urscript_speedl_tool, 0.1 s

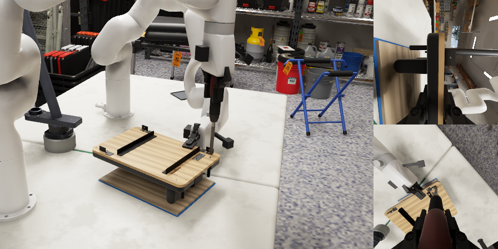R 89 330 973, 0 100 -6, 44 -5 -89, 33. L 37 526 1015, -38 4 -92, -2 -100 -4, 23. Camera 610, 2 40 91, 100 -5 0

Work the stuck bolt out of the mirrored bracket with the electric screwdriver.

speedl(in_tool([0.013, 0.002, -0.002, 0.10, -0.03, 1.32]), a=5) # right
rq_move(255) # right
speedl(in_tool([0.000, 0.000, 0.000, 0.00, 0.00, 0.00]), a=5) # left
rq_move(254) # left
